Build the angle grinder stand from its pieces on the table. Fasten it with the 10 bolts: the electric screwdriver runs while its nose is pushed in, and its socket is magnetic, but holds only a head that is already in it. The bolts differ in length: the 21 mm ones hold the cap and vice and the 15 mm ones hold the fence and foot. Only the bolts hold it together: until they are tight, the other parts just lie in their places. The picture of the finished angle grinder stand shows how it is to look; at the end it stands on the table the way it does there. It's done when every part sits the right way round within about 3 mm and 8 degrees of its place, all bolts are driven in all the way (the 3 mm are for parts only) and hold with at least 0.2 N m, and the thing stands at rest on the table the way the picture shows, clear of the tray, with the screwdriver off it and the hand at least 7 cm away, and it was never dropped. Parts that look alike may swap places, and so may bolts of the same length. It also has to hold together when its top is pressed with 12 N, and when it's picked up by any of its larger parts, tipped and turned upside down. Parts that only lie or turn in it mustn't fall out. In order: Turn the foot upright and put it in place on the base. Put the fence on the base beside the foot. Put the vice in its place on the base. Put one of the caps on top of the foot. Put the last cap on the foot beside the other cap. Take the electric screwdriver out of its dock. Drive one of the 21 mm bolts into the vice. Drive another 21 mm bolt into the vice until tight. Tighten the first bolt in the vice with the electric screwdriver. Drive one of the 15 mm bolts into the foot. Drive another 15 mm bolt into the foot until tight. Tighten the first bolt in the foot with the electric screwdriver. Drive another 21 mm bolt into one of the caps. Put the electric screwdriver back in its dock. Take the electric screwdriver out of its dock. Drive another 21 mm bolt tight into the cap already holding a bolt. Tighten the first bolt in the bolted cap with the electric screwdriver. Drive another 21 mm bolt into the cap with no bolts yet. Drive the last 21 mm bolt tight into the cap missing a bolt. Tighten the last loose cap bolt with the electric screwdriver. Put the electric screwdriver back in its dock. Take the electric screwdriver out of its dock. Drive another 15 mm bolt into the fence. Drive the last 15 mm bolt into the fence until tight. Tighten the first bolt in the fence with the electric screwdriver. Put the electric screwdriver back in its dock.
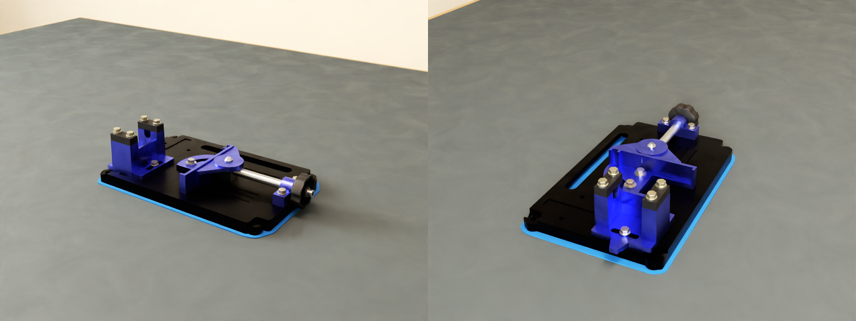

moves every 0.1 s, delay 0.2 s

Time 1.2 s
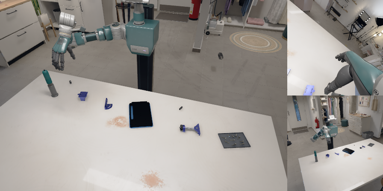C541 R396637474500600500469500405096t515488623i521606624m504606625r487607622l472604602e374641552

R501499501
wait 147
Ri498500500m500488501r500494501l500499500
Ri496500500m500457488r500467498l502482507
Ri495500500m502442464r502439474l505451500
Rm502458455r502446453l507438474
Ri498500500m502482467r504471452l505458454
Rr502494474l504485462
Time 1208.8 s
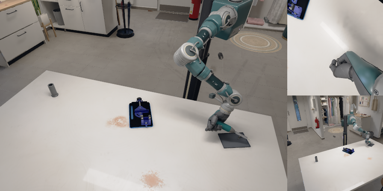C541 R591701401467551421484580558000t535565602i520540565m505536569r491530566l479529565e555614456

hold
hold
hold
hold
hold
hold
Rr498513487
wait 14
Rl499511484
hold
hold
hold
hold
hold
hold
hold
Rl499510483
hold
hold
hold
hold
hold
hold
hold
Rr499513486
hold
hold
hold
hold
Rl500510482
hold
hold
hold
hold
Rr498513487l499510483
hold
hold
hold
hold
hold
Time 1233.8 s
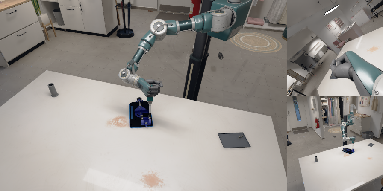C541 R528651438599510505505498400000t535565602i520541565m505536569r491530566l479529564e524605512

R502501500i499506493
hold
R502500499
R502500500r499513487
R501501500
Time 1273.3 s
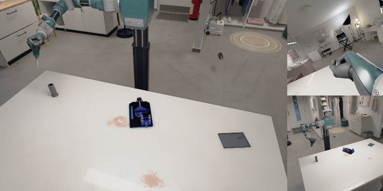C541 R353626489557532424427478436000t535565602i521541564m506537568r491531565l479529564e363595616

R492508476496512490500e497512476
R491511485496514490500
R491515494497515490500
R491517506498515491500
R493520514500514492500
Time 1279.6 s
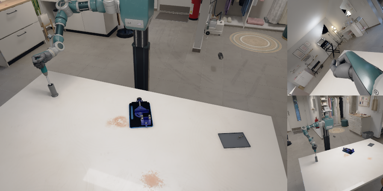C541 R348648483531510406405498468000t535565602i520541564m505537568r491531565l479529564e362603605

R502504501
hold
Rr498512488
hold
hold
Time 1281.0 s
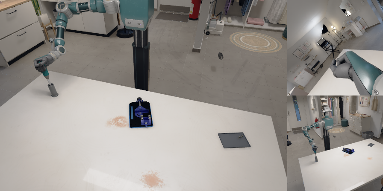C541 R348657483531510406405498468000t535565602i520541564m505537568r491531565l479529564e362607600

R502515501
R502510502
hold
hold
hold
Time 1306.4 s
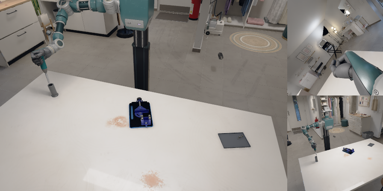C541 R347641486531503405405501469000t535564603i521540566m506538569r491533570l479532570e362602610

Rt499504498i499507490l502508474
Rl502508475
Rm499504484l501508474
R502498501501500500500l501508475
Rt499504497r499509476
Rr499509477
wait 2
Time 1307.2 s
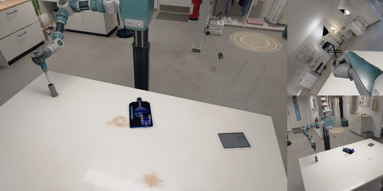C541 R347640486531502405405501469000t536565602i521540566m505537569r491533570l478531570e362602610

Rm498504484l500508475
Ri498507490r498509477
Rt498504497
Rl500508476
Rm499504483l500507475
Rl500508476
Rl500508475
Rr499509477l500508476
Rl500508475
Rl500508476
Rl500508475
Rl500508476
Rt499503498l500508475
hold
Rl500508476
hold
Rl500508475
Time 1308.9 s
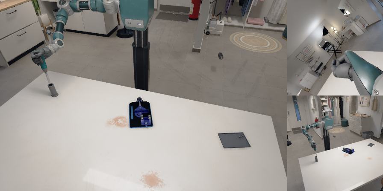C541 R347640486531502405405501469000t535565602i521539566m505537569r491533570l478531570e362602610

Rl501508476
Rm500505483r500509477
Ri498508490l501508475
Rl500508476
hold
Rr499509477l500508475
Rl500508476
hold
Rl500508475
Ri497508489l501508476
hold
Rl500508475
Rl500508476
hold
Rl500508475
Rl500508476
hold
Rl500508475
Rl501508476
hold
Rr499509477l501508475
Rl500508476
hold
Rl500508475
Rl500508476
hold
Rl500508475
Rl501508476
Ri497508490
hold
hold
Rl500508475
Rl500508476
hold
hold
Rl500508475
Rl500508476
hold
hold
Rl501508475
Rl501508476
Ri496508490
hold
hold
Rt500503498
Rl500508475
Rl500508476
hold
Rt499503498
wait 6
Rl501508475
Rl501508476
hold
hold
hold
hold
hold
Ri497508490
hold
Rl500508476
hold
hold
hold
hold
hold
R502496500
R501491501t498503498
R501487501
R502486502
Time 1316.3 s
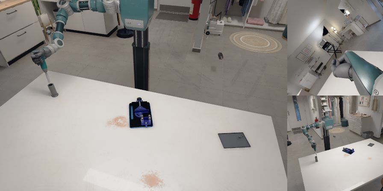C541 R347639485531503405405501469000t535565602i520539566m505537569r491533570l478530570e362602610

R502489502
R502493501
hold
hold
hold
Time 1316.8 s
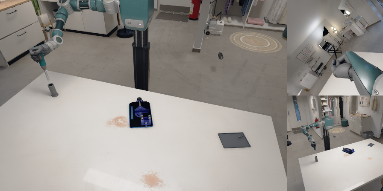C541 R347635486531503405405501469000t534565602i520539566m505537569r491533570l478530570e362601612

Rt499503499i498508490
hold
B501503501
B503510503
B505518505
Rt499504497 B507526508
B509534511
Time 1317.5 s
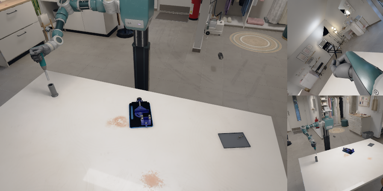C541 R349636484532502405405501468000t535565603i520539566m505537569r491532570l478530570e365601609

B512542513
B513548514
B515553516
B516558518
Rr500510477 B517563519
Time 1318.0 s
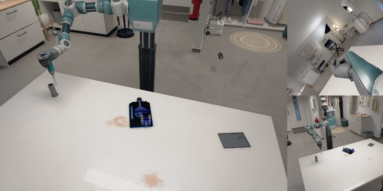C541 R371636467536503407407501464000t535565602i520539566m505537569r491532570l478530570e384601591

B518568520
Rl501508476 B519571521
B519573522
B519574523
Rt500504497 B519574523
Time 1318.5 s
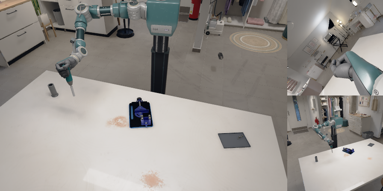C541 R411635441542503409409501458000t535565602i520539566m506537569r491533570l478530570e415601565

R501498502 B520574522
B520572522
Rr499509477 B519570521
B518567521
B517563519
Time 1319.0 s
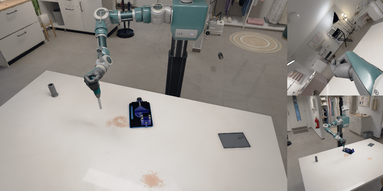C541 R456635415549503413413501451000t535566601i520539566m506537569r491533570l478530570e450601540

B516558518
Rl500508476 B514553516
Rt499503498 B513547514
B511540512
B509533510
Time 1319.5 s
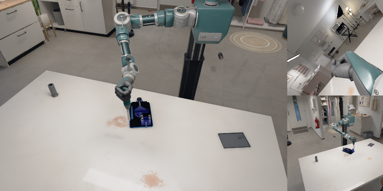C541 R495635397555502416416501445000t535566601i520539566m506537569r491532570l478530570e480601522

B507526508
B505518505
Rr499509477 B503509503
hold
Rt498503498
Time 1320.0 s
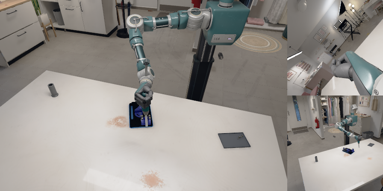C541 R513635390557503418418501443000t535566601i520539566m506537569r491532570l478530570e492601515

hold
hold
Rt499502498
Rm499505484
hold
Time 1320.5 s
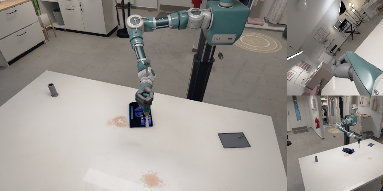C541 R513635390557502418418501443000t535566601i520539566m506537569r491532569l478530570e492601515

hold
hold
Ri499508490
Rt499502499
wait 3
Rt499503500
hold
hold
R502498501
hold
Rt499503497
hold
hold
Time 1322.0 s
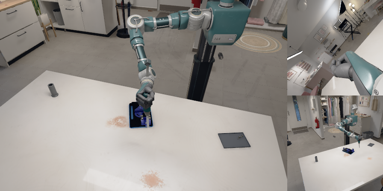C541 R513635389557502418418501443000t535565602i520539566m506537569r491532569l478530570e492601515

hold
Rt499503498
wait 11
Rr498510477
hold
hold
hold
hold
Rm500505484r499510477
hold
R501496501
R501491502
R502484502
R503479502501499501500
R508474501502495503500
R515468501503489505500
R526465501504485507500
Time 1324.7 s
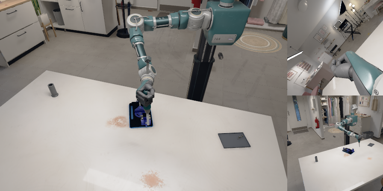C541 R514631390557503418418501443000t535565602i520539566m506537569r491532569l478530569e492600516

R533467501505483508500r499510477
R538473502504483508500
R536480503504485508500
R535485504504487507500m499505485
R539486506504486508500
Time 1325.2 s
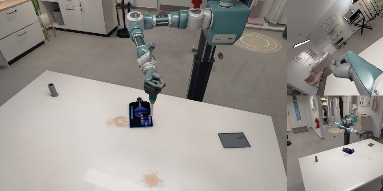C541 R528616390576515437436497423000t535565602i520539566m506537569r491532569l478530569e492597519

R547488508504484509500e501505490
R553489509504483510500
R555493509504483510500
R555495511504483510500
R555500514504484510500e504506480
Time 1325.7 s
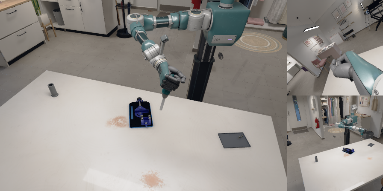C541 R549611394586530460459495409000t535565602i520539566m506537569r491532569l478530569e492598513

R555501516503485510500
R554503517502485511500
R552504517501485511500t500503498
R550508518501486510500
R550510520501487510500
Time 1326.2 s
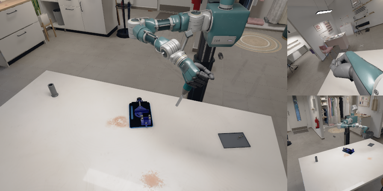C541 R576613402587546485486495401000t535565602i520539566m505537569r491532569l478530569e495600502

R550511521500488510500
R550512522499488511500r499510477
R549514522498489511500t499502498e513507473
R548515521498490510500
R548517521497490510500
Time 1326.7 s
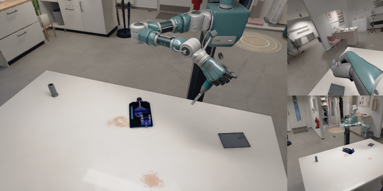C541 R601620412580560504509494401000t535566601i520539566m505537569r491532569l478530569e500602489

R548519521496491510500
R547520521495491510500
R545523521495492509500t499502499
R544525521494493509500
R544526521493494508500e529517473
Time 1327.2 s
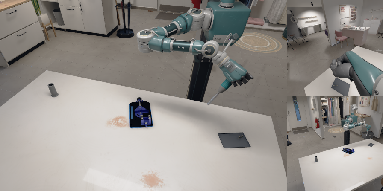C541 R624630422568572512526491404000t535566601i520539566m505537569r491532569l478530569e511608473

R544528521492494507500t499502500i500508490l500509476
R544530519491495507500
R544533518491496507500e538530479
R543532517490497506500e539531483
R541533516490498505500
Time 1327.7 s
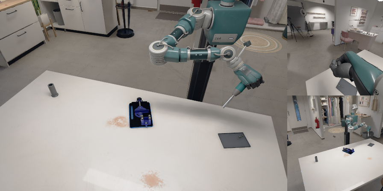C541 R645645432558581509538483409000t535565602i520539566m505537569r491531569l478529569e528620460

R540534515489499504500e539535493
R539535513488500503500
R538537512488500502500l500510476e538538504
R537538511488501501500t498502498
R536540509487502501500e535538515
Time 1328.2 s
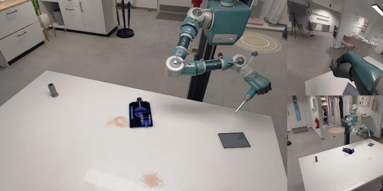C541 R666663438553585496541470414000t535565602i520540566m505537568r491531569l479529569e549639458

R534542507486502500500e534537520
R531545504487503499500e530536525
R526548503487504498500r498511477e528536529
R520546501488504497500e524531529
R514543501489504497500
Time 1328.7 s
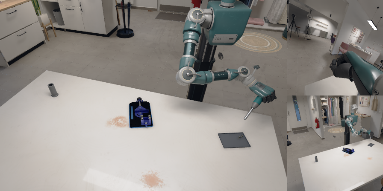C541 R683684440554581476538452421000t535565601i520540566m505537568r491531569l479529569e565658469

R508536500492503498500l499510476e515518522
R504529501495502499500
R501522500497501500500
R499518501
R498511501
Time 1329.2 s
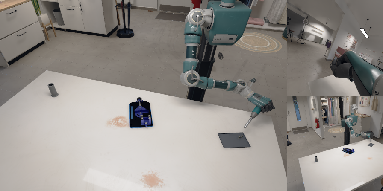C541 R689701440556574463532440427000t535565601i520540566m505537568r491530568l479528568e571666478

hold
hold
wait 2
Rt499501499
hold
hold
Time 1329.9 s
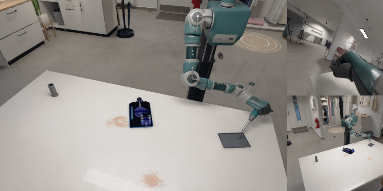C541 R688707440556574463532439427000t535565602i520540566m505537568r491530568l479528568e572668481

Rm499506486
hold
Rt500502500
hold
hold
hold
Ri500507490
hold
Rt499502498
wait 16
Rm499506487
Rt498501499
hold
hold
hold
hold
R499500499
R498501497500501501500e500498497
R497501496t499502500
R498501496
R497500496
R497499496500501502500
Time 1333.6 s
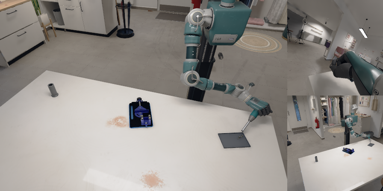C541 R687707439556574462531439427000t535565602i520540566m505537568r491530568l479528568e572667480

R496499496
R497499496t499502498
R498499496499501501500
R500499497
R501501499500501501500
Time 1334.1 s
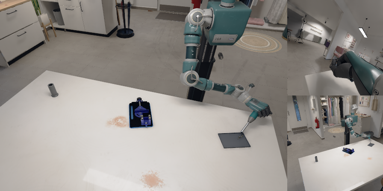C541 R686707436555574462531440426000t535565602i520540566m505537568r491530568l479528568e571667480

R501503500
R500503501
R500503501
R500502501
R500502501t500502499l500510476
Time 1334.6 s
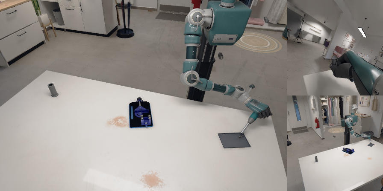C541 R686709435555574461530440426000t535565602i520540566m505537568r491530568l479528568e572667480

R500501501
R500502501
R501502501e502499498
R501502501
R501501500
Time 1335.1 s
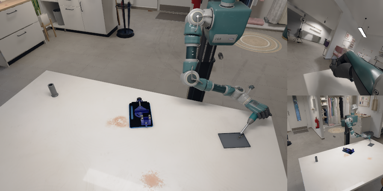C541 R685710435554574461530440426000t535565602i520540566m505537568r491530568l479528568e572667480

R500501501l499510476
R500501501
R500502501
R500502501
R500501501t499502498
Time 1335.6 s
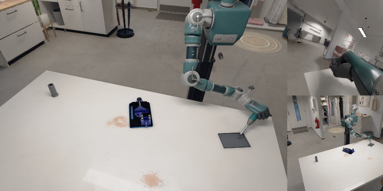C541 R686711435554574461530440426000t535565602i520540566m505537568r491530568l479528568e572668481

R500499501
hold
hold
hold
hold
Rt499501500
hold
Rm500506487
hold
hold
hold
hold
Rm499506487
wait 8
R500498501
R500496501r497511477
R500495502504499503500
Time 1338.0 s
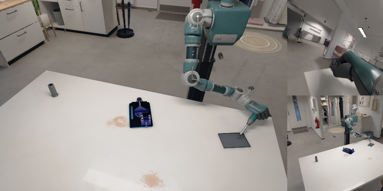C541 R685711435554575461530440426000t535565602i520540566m506537568r491530568l479528568e572668481

R499497504508496508500
R498499506511493511500
R497500507512492512500
R497501508512493512500r498512478
R497502509512493513500
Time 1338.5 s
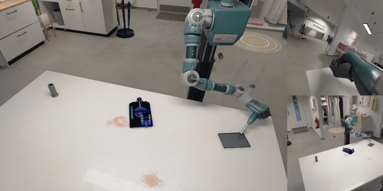C541 R685711437549583473540452422000t535565602i520540566m505537568r491530568l479528568e570663474

R497503508512493513500e504474471
R497502507512493512500t498502499
R496502507512493512500
R495501508512492512500e509470474
R495500508512492513500t499502499r499512478
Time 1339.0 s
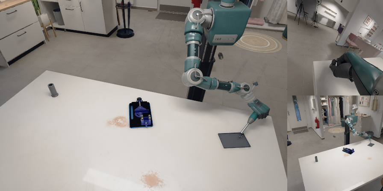C541 R682713442534594497556478420000t535565602i520540566m505537568r491530568l479528568e571652462

R495500507512493513500
R495500507512493512500e515470480
R494501507511493512500
R496499505508495509500
R498499503
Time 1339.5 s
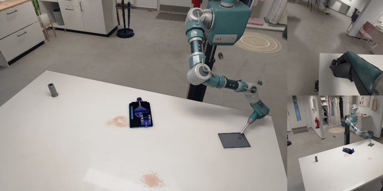C541 R679714446514597521568506427000t535565602i520540566m505537568r491530568l479528568e577638452

hold
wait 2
R500499500499500501500r498512478
hold
Rt499502498
hold
